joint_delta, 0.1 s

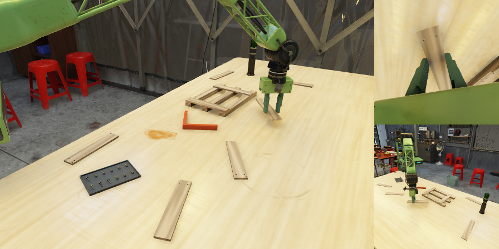R joints 13 65 67 0 48 -76, 1054 -224 44, -1 0 -100, -89 45 1, 37. Torso joints 688. Base. Camera 245 -917 506, 46 76 -45, 85 -52 0

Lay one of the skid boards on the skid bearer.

R474488501500510446490 B500500500
